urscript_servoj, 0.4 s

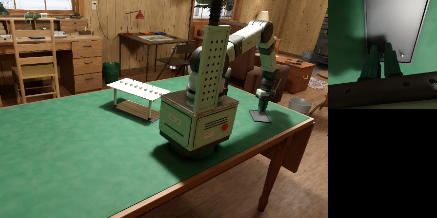R joints 84 67 -2 76 1 38 -56, 37 -601 789, -3 2 -100, 49 87 0, 13. Camera -661 738 1392, 69 -58 -42, -61 -79 8
servoj([1.4714, 1.1721, -0.0386, 1.3190, 0.0119, 0.6690, -0.9837])
rq_move(220)

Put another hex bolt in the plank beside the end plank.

servoj([1.4715, 1.1972, -0.0382, 1.3092, 0.0120, 0.6520, -0.9827])
